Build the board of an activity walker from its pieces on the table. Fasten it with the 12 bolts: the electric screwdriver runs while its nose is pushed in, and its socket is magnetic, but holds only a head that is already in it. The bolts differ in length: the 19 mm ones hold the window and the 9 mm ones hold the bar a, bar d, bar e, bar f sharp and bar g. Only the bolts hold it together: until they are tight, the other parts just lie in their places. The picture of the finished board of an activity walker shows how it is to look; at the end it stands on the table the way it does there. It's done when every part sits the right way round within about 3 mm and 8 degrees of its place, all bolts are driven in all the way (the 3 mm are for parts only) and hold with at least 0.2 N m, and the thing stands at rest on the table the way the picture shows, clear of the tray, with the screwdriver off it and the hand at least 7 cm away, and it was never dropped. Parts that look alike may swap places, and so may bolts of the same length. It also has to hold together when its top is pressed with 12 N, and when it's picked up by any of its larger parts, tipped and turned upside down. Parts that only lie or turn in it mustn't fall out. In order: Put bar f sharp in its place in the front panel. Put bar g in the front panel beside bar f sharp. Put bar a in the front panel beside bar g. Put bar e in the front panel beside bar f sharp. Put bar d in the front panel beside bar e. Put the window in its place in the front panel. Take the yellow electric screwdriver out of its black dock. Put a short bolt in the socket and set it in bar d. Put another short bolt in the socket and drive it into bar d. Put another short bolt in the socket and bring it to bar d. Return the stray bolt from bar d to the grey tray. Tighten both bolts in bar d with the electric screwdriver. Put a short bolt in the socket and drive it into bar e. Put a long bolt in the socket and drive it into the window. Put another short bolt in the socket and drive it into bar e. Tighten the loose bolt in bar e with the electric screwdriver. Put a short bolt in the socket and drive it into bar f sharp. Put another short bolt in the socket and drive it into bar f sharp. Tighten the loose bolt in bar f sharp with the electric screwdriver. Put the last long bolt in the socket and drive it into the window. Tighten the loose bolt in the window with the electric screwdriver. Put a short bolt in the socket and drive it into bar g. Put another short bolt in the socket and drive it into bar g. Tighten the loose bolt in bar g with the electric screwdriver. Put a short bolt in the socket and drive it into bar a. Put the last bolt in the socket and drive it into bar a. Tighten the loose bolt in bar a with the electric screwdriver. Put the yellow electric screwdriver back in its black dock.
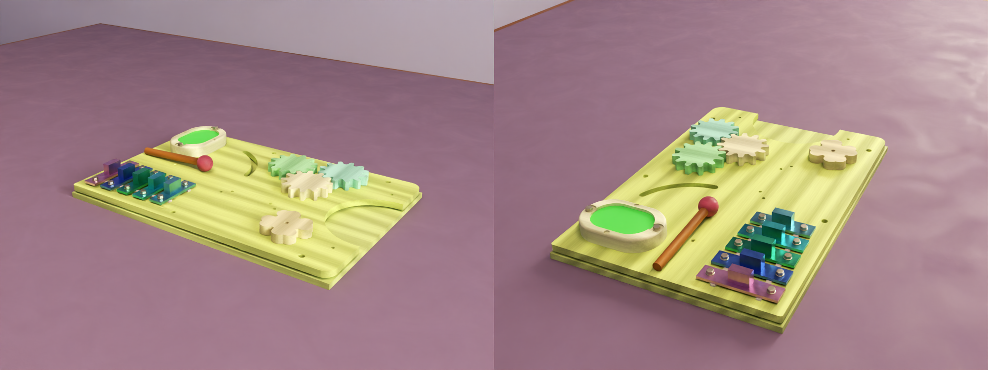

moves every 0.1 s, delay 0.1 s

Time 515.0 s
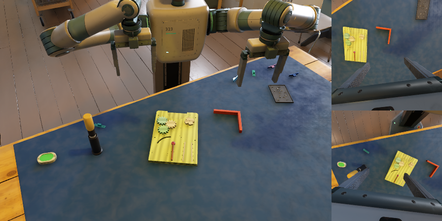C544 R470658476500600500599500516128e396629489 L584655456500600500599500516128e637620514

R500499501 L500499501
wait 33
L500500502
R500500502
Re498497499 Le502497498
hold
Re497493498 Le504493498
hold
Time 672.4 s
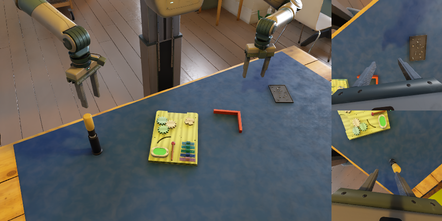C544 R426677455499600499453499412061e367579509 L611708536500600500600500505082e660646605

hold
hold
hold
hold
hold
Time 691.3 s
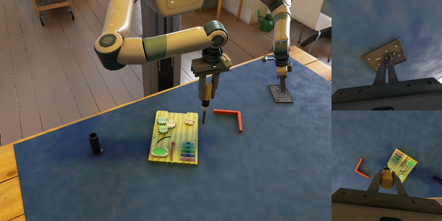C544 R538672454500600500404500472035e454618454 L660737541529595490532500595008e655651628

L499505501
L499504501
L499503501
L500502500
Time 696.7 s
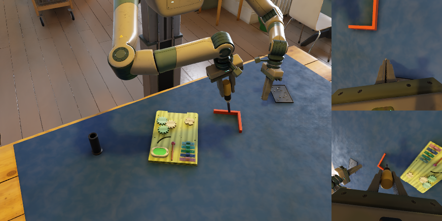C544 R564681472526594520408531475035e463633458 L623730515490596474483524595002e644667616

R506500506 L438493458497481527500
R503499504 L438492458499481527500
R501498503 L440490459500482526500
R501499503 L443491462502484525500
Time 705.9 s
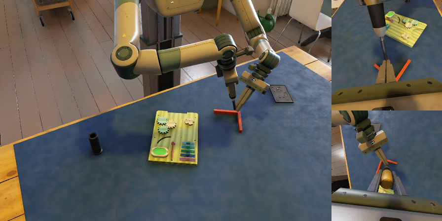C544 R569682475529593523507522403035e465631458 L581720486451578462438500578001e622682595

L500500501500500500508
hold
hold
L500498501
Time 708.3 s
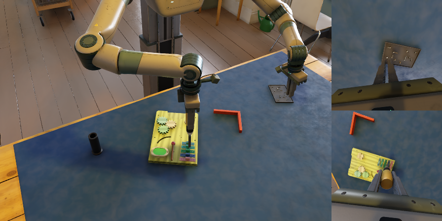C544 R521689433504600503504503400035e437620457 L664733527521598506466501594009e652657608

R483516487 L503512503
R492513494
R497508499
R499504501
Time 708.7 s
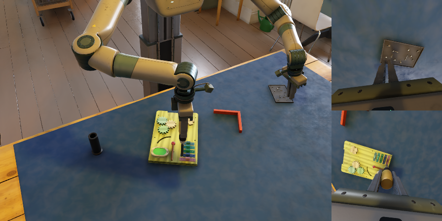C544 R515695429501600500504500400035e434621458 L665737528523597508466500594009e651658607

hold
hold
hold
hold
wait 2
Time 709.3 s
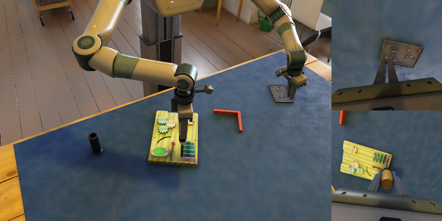C544 R515696429501600500504500400035e434622458 L665737528523597508466500594009e651658607

hold
hold
hold
hold
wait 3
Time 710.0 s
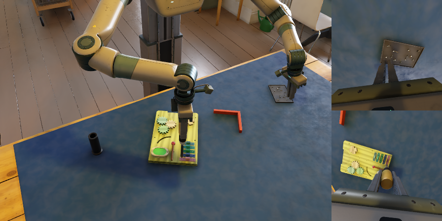C544 R515696429501600500504500400035e434622458 L665737528523597508466500594009e651658607

hold
hold
hold
hold
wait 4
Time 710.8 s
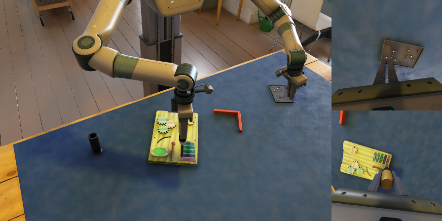C544 R515696429501600500504500400035e434622458 L665737528523597508466500594009e651658607

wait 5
R500499501 L499501501500501499500
R500500501 L499503502
L499505502
R499500500 L499506501500501500500
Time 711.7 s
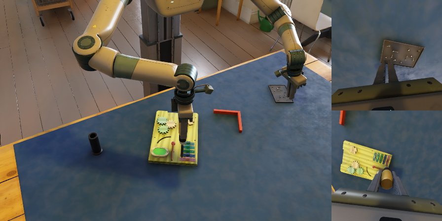C544 R515696429501600500504500400035e434622458 L665737528523597508467501594009e651659607

L499505500
R499499501 L499504500
R499499501 L500503501
hold
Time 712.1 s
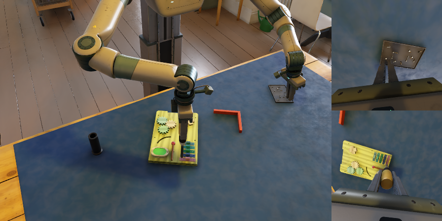C544 R515697429501600500504500400035e434622458 L665739528523597508468500595009e650659607

R499499501 L500502502
hold
L500502501
hold
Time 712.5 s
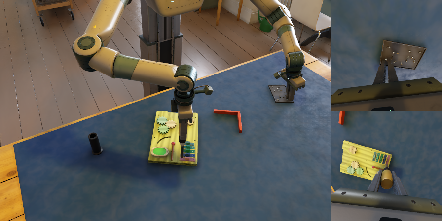C544 R515697429501600500504500400035e434622458 L665740528523597508468500595009e650660607

L499499501
hold
hold
L500499501
hold
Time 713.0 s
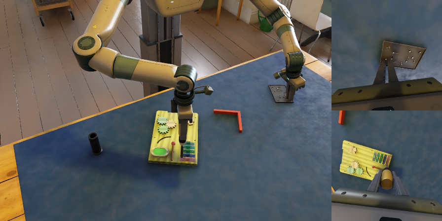C544 R515697429501600500504500400035e434623458 L665740528523597508468500595008e650660607

hold
L500499500500500500503
L500499500500500500503
L500499500500500500497
hold
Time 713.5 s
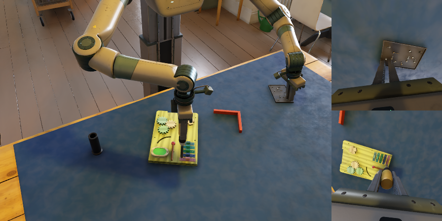C544 R515697429501600500504500400035e434622458 L665740528523597508468500595012e650660607

L499499501
hold
L499499501500500500495
hold
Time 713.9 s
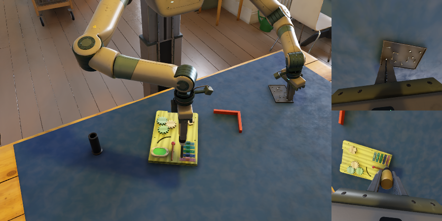C544 R515697429501600500504500400035e434622458 L665740528523597508468500595002e650660607

hold
hold
hold
hold
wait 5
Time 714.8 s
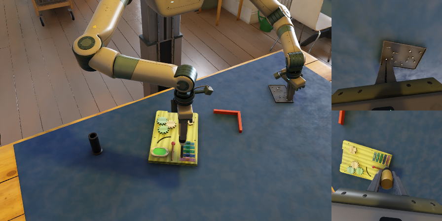C544 R515697429501600500504500400035e434622458 L665740528523597508468500595002e650660607

hold
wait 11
R500499501
R500500501
hold
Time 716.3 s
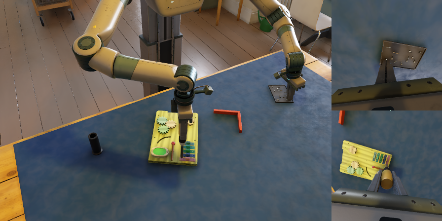C544 R515697429501600500504500400035e434622458 L665740528523597508468500595002e650660607

hold
R499499502
hold
hold
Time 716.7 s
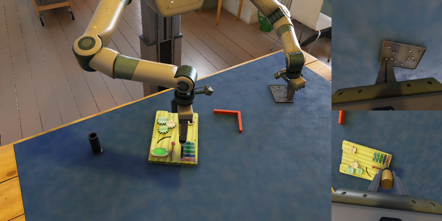C544 R515698429501600500504500400035e434623458 L665740528523597508468500595002e650660607

hold
R500498500
R500498501
hold
R499498501
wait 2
R500499501
hold
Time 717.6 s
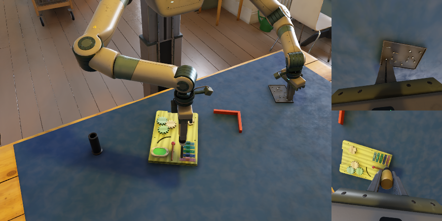C544 R515698429501600500504500400035e434623458 L665740528523597508468500595002e650660607

R499499501
hold
R499498500
R500498501
hold
R499498502
R499499501
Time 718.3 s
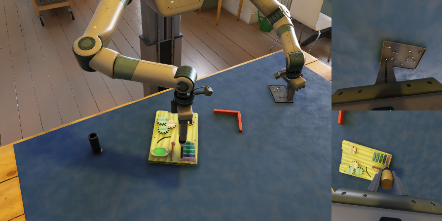C544 R515698429501600500504500400035e434623458 L665740528523597508468500595002e650660607

hold
R500499501
hold
R500498502
hold
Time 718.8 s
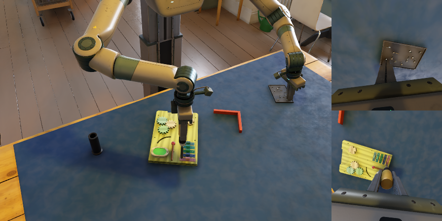C544 R515698429501600500504500400035e434623459 L665740528523597508468500595002e650660607

R499498501
hold
R500498501
R500499502
hold
R500500502
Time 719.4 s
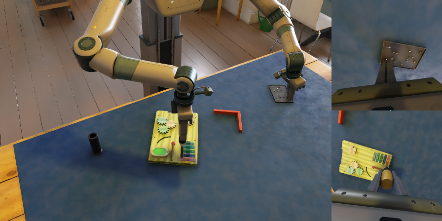C544 R515698429501600500504500400035e434623459 L665740528523597508468500595002e650660607

hold
hold
R499499501
hold
hold
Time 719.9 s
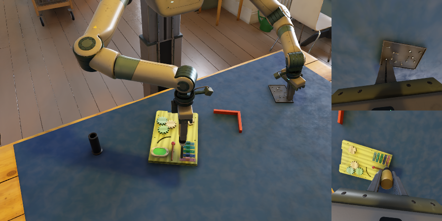C544 R515698429501600500504500400035e434623459 L665740528523597508468500595002e650660607

hold
hold
hold
hold
hold
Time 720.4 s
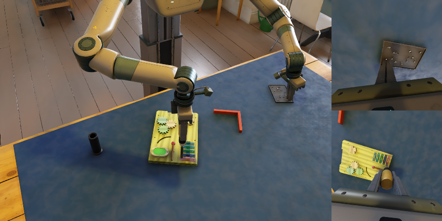C544 R515699429501600500504500400035e434623459 L665740528523597508468500595002e650660607

hold
R500498500
hold
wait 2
R500500501
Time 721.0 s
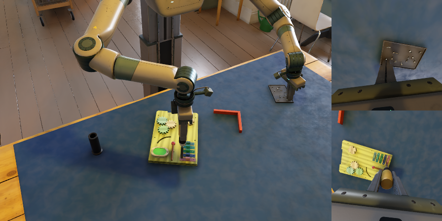C544 R515699429501600500504500400035e434623459 L665740528523597508468500595002e650660607

R500502501
R499504501
R499504501
R499503502
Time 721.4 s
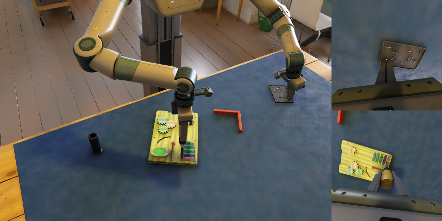C544 R515699429501600500504500400035e435624459 L665740528523597508468500595002e650660607

R500504502
R499503501
hold
hold
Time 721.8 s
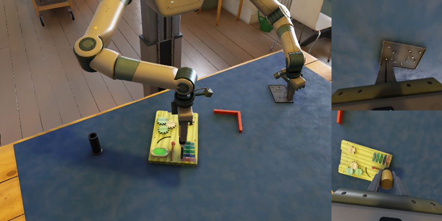C544 R515700429501600500504500400035e435624459 L665740528523597508468500595002e650660607

R499502501
R499503502
hold
hold
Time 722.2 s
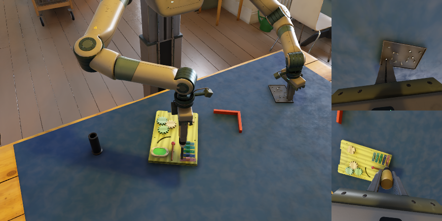C544 R515700429501600499505499400035e435624459 L665740528523597508468500595002e650660607

R499504503
R499501502
R499497502
hold
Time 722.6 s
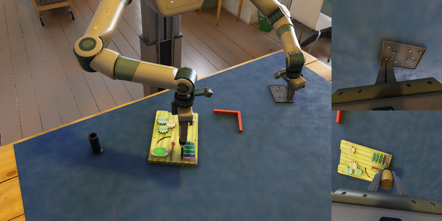C544 R516700428502600499505499400034e435624459 L665740528523597508468500595002e650660607

R499499502
hold
hold
hold
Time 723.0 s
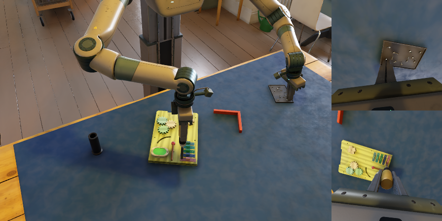C544 R515699429501600500504500400034e435624459 L665740528523597508468500595002e650660607

hold
hold
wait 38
R499499500501500499500
R497500498503500498500
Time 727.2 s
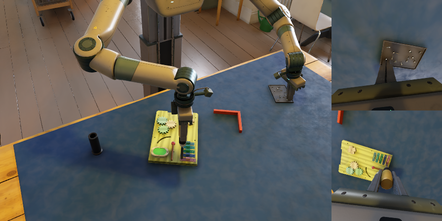C544 R515699429501600500504500400034e435624459 L665740528523597508468500595002e650660607

R495501495505500497500
R493501492507500496500
R492501490509500495500
R491502488510500494500
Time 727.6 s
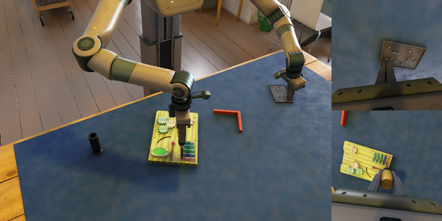C544 R514699427505600506505506400034e434624459 L665740528523597508468500595002e650660607

R490503486511500493500
R490504486512500493500
R490505486512500493500
R490505487511500493500
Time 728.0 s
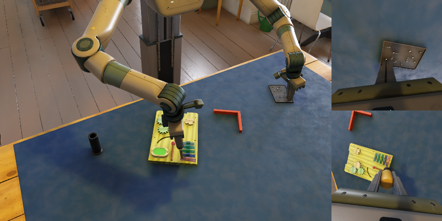C544 R511700422514597520506519402034e433624459 L665740528523597508468500595002e650660607

R490506487511500493500
R490506487511500494500
R491506488510500495500
R493505491508500496500
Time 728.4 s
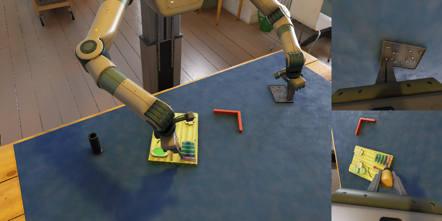C544 R508702417522592533508532406034e436626459 L665740528523597508468500595002e650660607

R495502494505500497500
R496499497503500498500
R498494499
R499490500 L500498501
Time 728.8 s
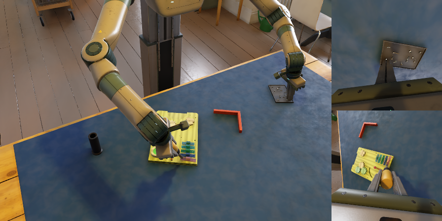C544 R507703415526588539509538408034e441628458 L665740528523597508468500595002e650660607

R500485500 L500493502
R503481504 L497486501499499500500
R513478513 L488477496496497502500
R525478524499500501500 L475473489493495505500
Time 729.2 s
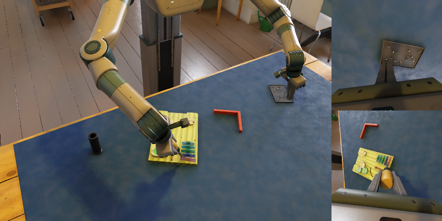C544 R507699415525588539509538408034e440626458 L665738528523597507467501594002e651659608

R538481535 L458477480488492509500
R546485541498500501500 L446485474484489512500
R551488545498500501500 L437492470482486515500e484519505
R552489547498500501500 L434495470481485516500
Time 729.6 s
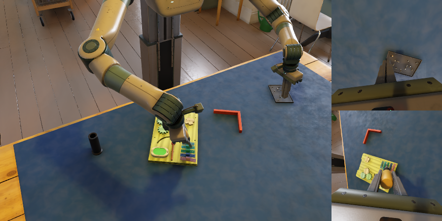C544 R519694425524590537509536407034e439625458 L652731522514599496458509590002e649661609

R553488547499500501500 L431495469482485517500
R552487547499500501500 L430495469482485518500
R552487548498500501500 L430493468483485519500e472527502
R552487549498500501500 L431493468484486519500
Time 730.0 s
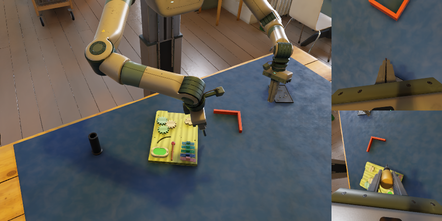C544 R536690440523591535508534406034e444626457 L630730512497597477441517579002e642668611

R553487550498500501500 L431493468484486520500
R555487549498500501500 L431494468485487521500
R554489548498500501500 L432493468485487522500
R551490546498500501500 L434492468487488522500e458527499
